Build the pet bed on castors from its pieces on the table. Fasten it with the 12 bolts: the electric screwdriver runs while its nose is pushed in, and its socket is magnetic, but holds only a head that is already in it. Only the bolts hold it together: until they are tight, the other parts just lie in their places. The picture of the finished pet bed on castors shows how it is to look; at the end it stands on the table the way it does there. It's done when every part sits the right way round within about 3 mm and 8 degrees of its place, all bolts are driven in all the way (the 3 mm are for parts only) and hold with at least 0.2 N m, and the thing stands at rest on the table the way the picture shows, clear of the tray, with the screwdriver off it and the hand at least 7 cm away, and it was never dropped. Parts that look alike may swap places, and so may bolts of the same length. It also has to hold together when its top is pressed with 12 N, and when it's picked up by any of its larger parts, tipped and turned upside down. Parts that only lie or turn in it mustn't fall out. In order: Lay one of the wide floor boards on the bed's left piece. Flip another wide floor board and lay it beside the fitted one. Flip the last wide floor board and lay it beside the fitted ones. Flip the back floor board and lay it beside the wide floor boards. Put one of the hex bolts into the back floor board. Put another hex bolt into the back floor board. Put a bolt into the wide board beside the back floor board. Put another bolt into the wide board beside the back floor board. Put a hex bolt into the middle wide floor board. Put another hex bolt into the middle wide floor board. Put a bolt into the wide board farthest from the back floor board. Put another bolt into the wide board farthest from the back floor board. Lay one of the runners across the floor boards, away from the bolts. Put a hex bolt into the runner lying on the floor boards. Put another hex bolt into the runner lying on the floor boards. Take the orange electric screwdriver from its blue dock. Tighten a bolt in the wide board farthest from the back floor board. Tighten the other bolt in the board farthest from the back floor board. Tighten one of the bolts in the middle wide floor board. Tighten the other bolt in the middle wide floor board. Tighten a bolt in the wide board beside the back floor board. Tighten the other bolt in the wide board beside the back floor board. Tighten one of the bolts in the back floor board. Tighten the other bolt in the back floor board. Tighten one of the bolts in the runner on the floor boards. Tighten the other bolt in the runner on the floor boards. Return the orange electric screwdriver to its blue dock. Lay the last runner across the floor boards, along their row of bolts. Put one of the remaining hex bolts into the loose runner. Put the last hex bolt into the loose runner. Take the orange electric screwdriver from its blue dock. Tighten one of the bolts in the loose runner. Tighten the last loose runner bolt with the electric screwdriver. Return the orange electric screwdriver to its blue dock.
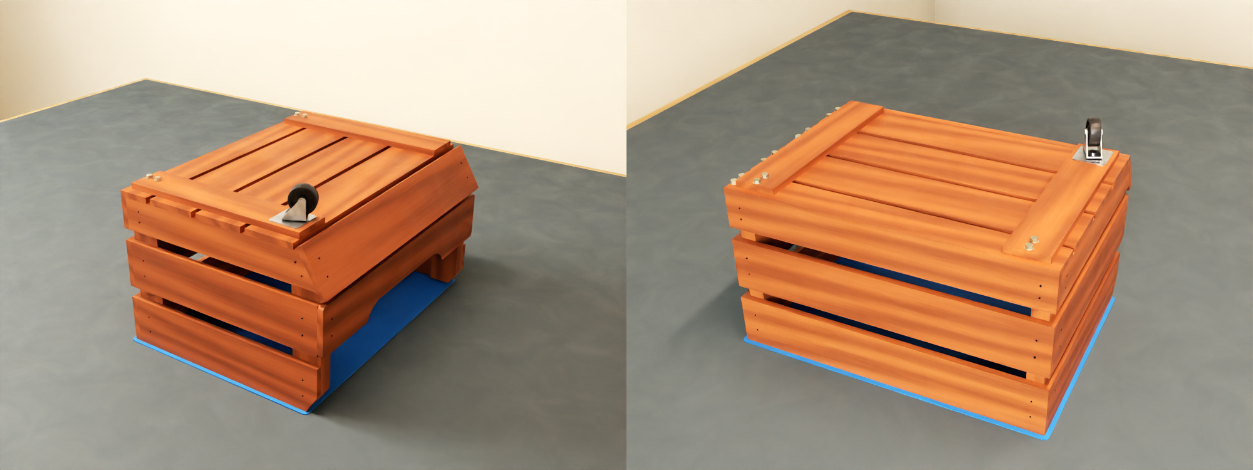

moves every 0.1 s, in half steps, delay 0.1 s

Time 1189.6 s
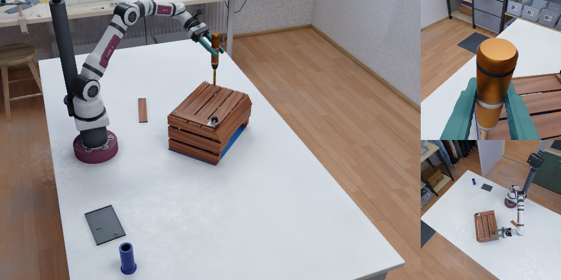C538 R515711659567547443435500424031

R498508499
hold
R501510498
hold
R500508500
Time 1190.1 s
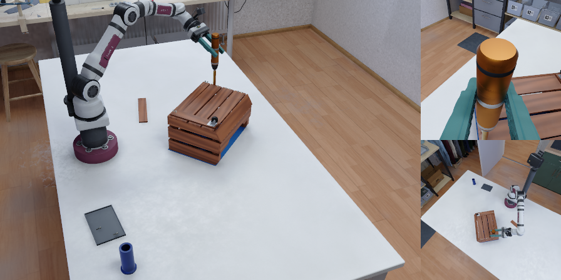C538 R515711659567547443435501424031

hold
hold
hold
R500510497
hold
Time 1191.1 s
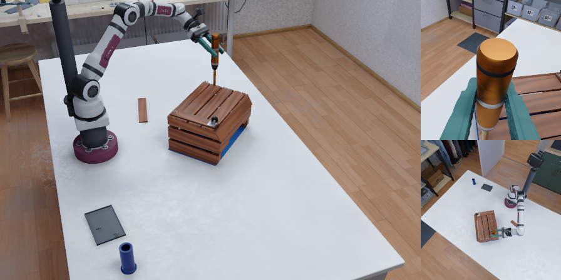C538 R515712660567547443435500424031

R498510499
hold
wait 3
R501508498
hold
hold
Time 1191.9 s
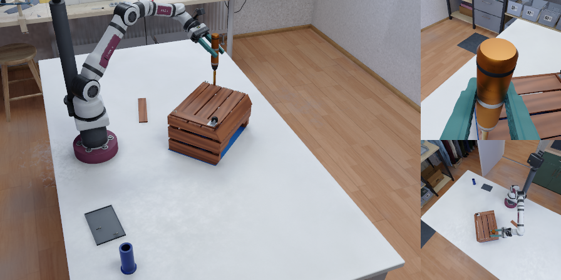C538 R515712659567547443435500424031

hold
hold
hold
hold
hold
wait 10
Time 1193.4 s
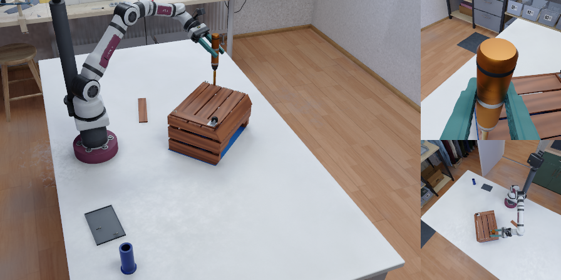C538 R515712659567547443435500424031

hold
hold
hold
hold
hold
hold
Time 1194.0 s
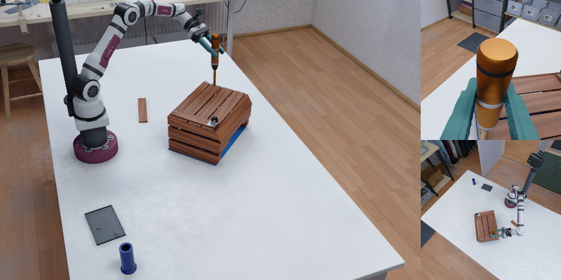C538 R515712659567547443435500424031

hold
hold
hold
hold
hold
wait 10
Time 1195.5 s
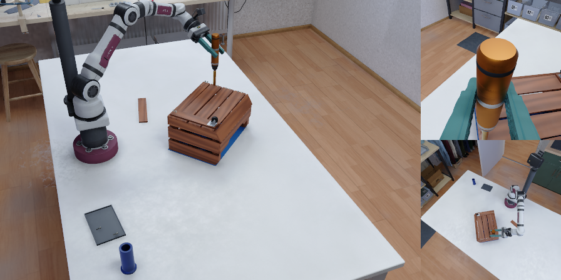C538 R515712659567547443435500424031

hold
hold
hold
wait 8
R498500499
R498488499
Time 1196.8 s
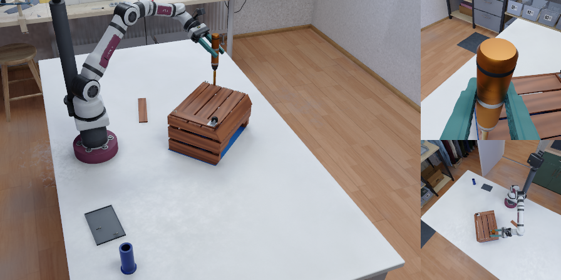C538 R515712659567547443435500424031

R494478501
R491472505
R481474511
R475484516
R472494516
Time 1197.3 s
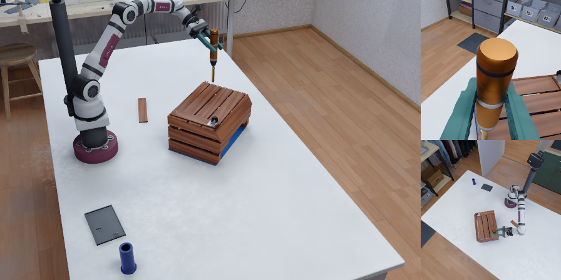C538 R513707660567547443435500424031

R477500513
R485502509
hold
hold
hold
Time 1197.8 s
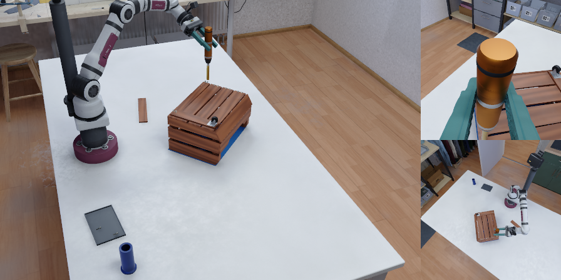C538 R508706663567547442435500424031

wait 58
R497502500
R496504502
R498506503
R499506502
hold
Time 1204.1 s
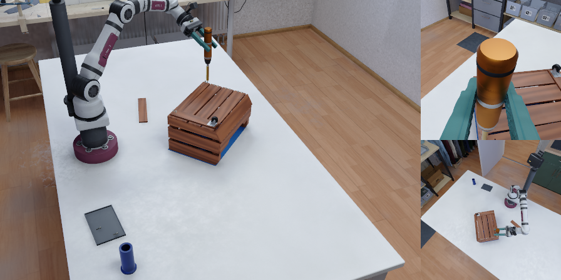C538 R507707663567547442435500424031

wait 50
R500500500
R500504500
R500508500
R500508500
R500508500
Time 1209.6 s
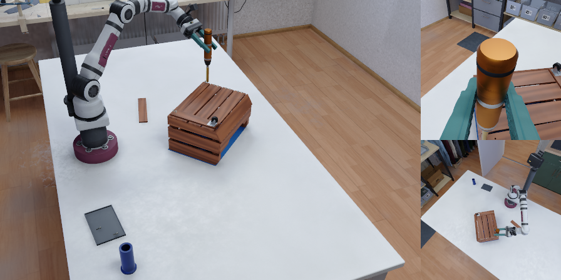C538 R507709663567547442435500424031

R500508500
R500512500
hold
hold
hold
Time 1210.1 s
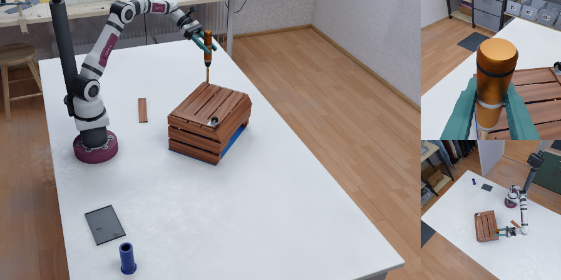C538 R508710663567547442435500424031

R498506499
R498508499
hold
hold
hold
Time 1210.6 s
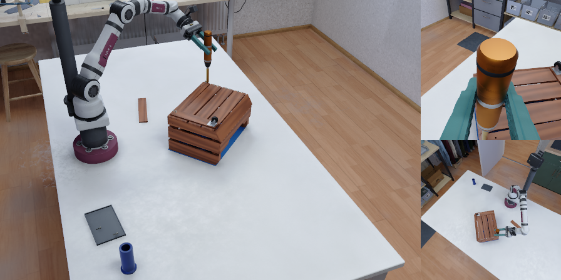C538 R507710663567547443435501424031

R500508500
hold
hold
hold
hold
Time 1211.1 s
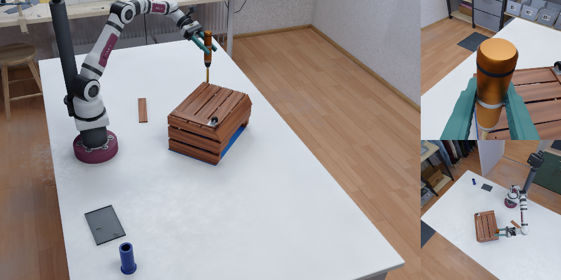C538 R507711663567547442435500424031

R501508498
hold
hold
hold
hold
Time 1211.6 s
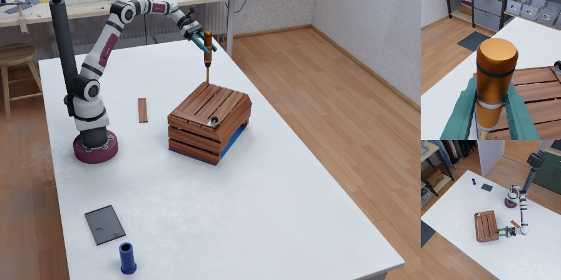C538 R508711663567547443435500424031

R498508499
hold
hold
hold
hold
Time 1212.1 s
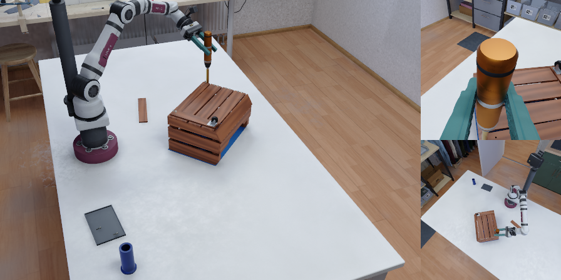C538 R507711663567547443435501424031

hold
hold
R500508500
hold
hold
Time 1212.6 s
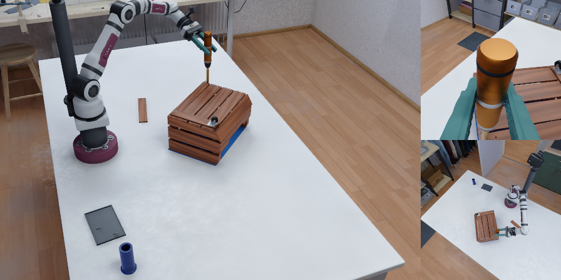C538 R507711663567547443435500424031

hold
hold
hold
R500508500
hold
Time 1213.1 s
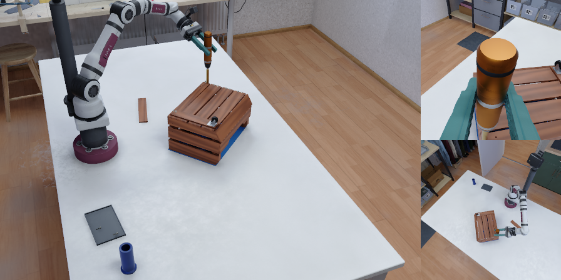C538 R507712663567547442435500424031

hold
hold
hold
hold
hold
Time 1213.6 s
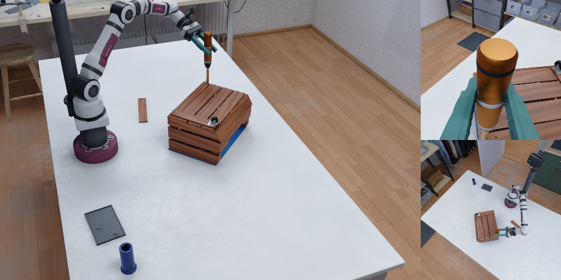C538 R508712663567547442435500424031

hold
hold
hold
hold
hold
hold
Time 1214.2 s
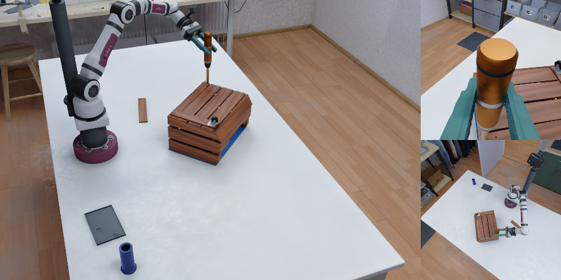C538 R508712663567547442435500424031

hold
hold
hold
hold
hold
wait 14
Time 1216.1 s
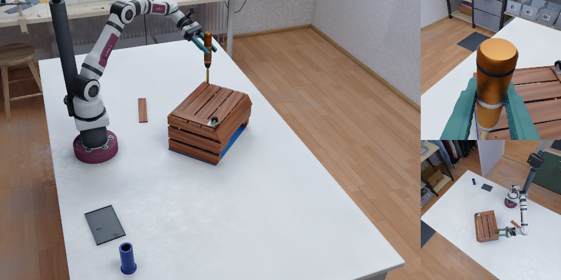C538 R508712663567547442435500424031

hold
hold
hold
hold
hold
hold
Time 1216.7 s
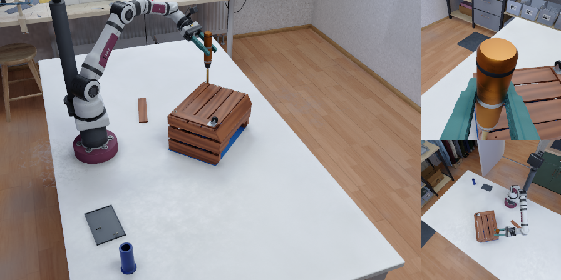C538 R508712663567547442435500424031

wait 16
R500506497
R498498499
R500488500
R499478502
R496472502
R489478507
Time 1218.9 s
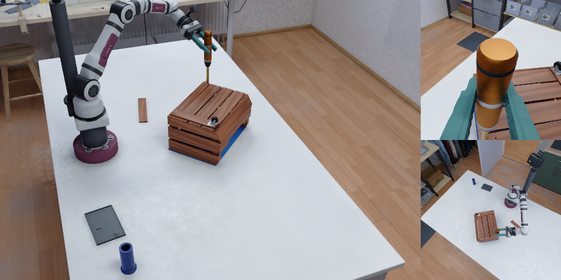C538 R507708663567547442435500424031

R487490507498500499500
R491496505
hold
hold
hold
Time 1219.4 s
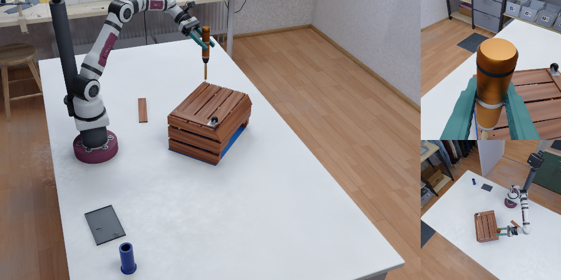C538 R505707665567547442435500424031

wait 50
R499500502
R498502503
R498504503
R499506502
hold
hold
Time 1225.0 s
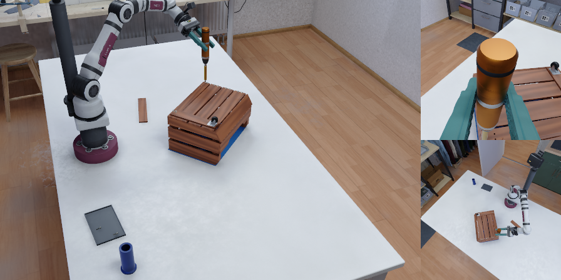C538 R505708665567546442435500424031

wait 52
R500500497
hold
hold
R500498500
hold
hold
hold
hold
hold
hold
hold
hold
hold
hold
hold
hold
hold
hold
hold
hold
hold
hold
hold
hold
hold
hold
hold
hold
hold
hold
hold
hold
hold
hold
hold
hold
hold
hold
hold
hold
hold
hold
hold
hold
hold
hold
hold
hold
hold
hold
hold
hold
hold
R500502500
R500506500
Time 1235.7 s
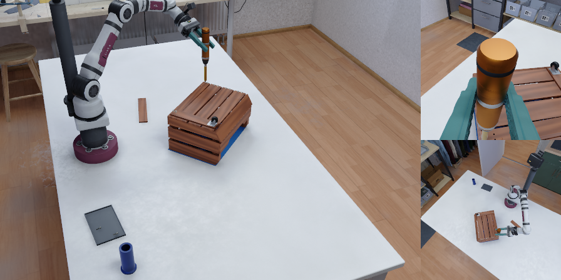C538 R505708665567547442435500424031

R500508500
R500508500
R500510500
hold
hold
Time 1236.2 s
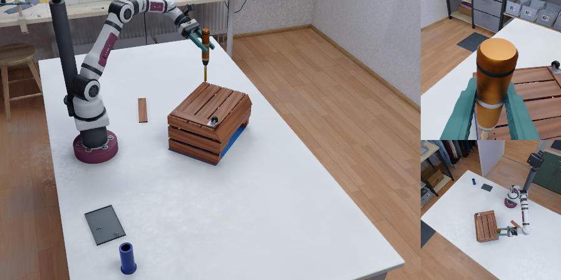C538 R505709665567546442435500424031

R500506500
R500508500
hold
hold
hold
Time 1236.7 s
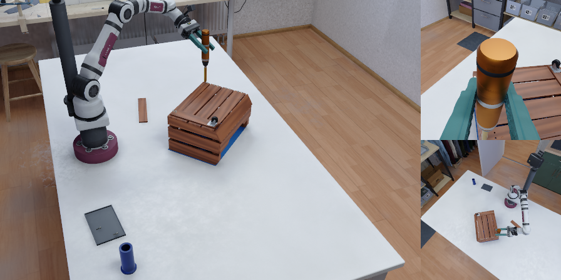C538 R505710665567547442435500424031

R500506500
R500508500
hold
hold
R501506498
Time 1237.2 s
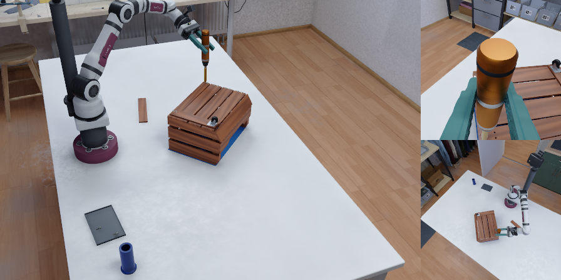C538 R505710665567547442435500424031

hold
R501508498
hold
hold
hold
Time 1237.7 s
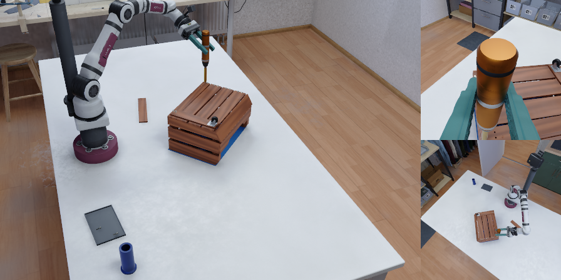C538 R505711665567547442435500424031

R498506499
R498508499
hold
hold
hold
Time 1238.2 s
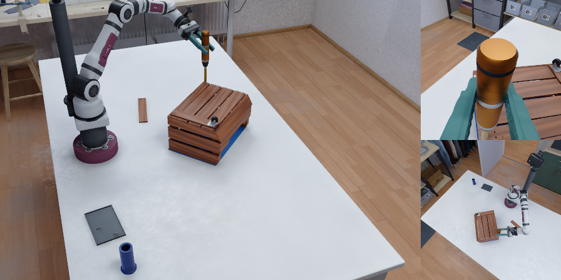C538 R505711665567546442435500424031

R501508498
hold
hold
hold
hold
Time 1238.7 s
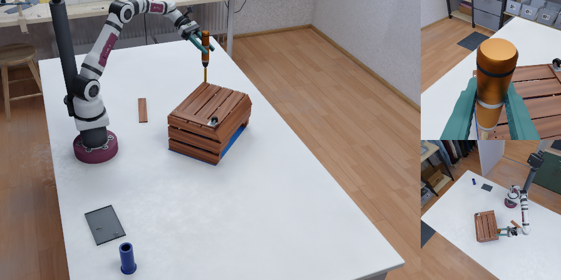C538 R505711665567547442435500424031

R500508500
hold
hold
hold
hold
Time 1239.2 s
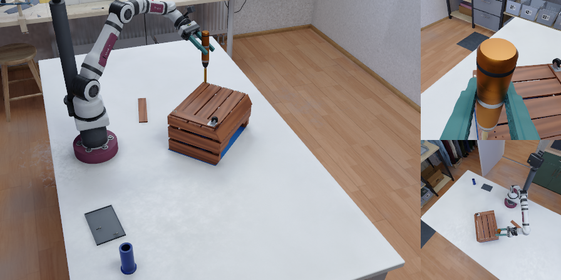C538 R505711665567546442435500424031

hold
R501508498
hold
hold
hold
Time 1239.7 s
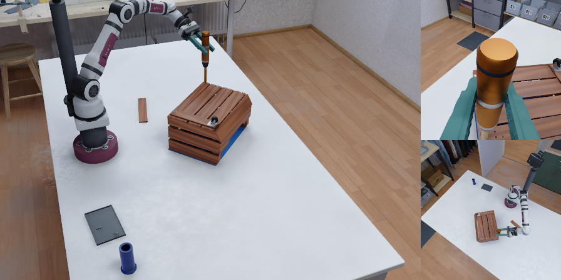C538 R505712665567547443435500424031

hold
hold
hold
hold
hold
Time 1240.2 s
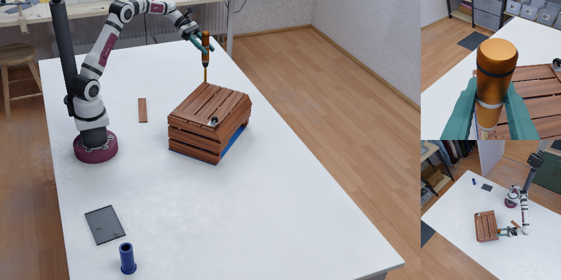C538 R505712665567547442435500424031

hold
hold
hold
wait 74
R500496500
R498482499
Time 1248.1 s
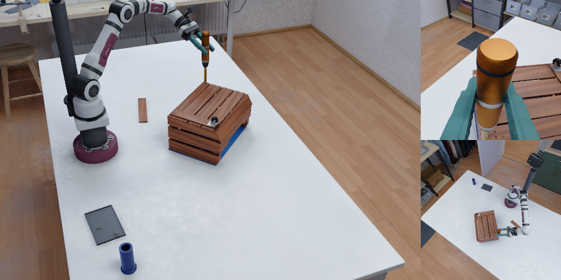C538 R505711665567547442435500424031

R496462492500504500500
R491446480500508500500
R476448453500512500500
R461458428500516500500
R452470410500516500500
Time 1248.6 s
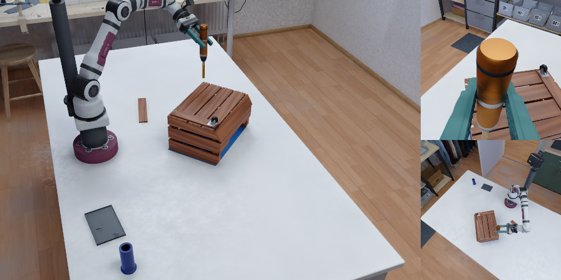C538 R502701658564547439431500428031

R448478408500516500500
R447486404499514502500
R446492401499514502500
R446494401500514500500
R446494401500514500500
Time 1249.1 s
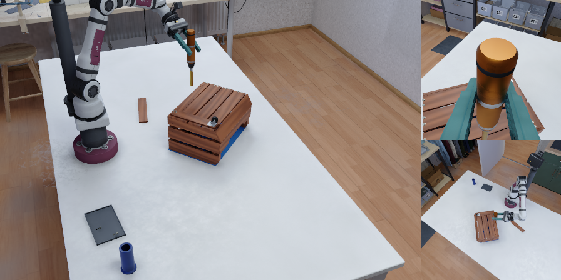C538 R489697633557547432423501436031

R446500401499514502500
R445506402499516502500
R449516413502518501500
R453526427502520501500
R468532454499516502500
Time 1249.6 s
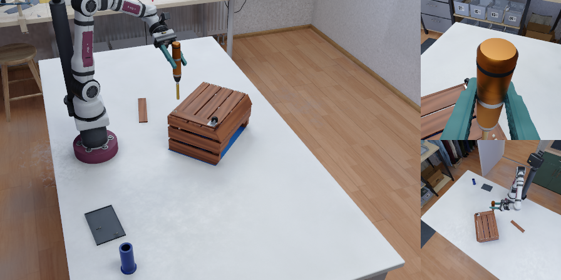C538 R477699609548547426416501446031

R485530480
R495520496500504500500
hold
hold
R500500500
